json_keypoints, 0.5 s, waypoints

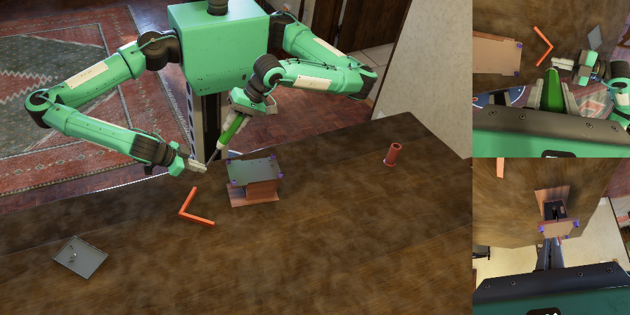R 482 -209 198, 6 78 -62, -100 8 0, 2. L 492 -110 349, -5 -49 -87, -8 -87 49, 29. Camera 1303 -425 1096, -65 27 -71, 36 93 2
{"right": {"points": [474.5, -302.6, 272.6, 492.7, -209.8, 197.9, 471.1, -208.0, 198.0]}, "left": {"points": [497.1, -51.8, 453.9, 489.6, -131.7, 361.4, 493.7, -89.2, 337.3]}}

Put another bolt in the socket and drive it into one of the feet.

{"right": {"points": [473.2, -302.4, 272.8, 491.8, -209.8, 198.0, 471.7, -207.9, 198.1]}, "left": {"points": [494.8, -57.7, 445.1, 488.4, -125.7, 345.9, 490.2, -107.4, 335.5]}}
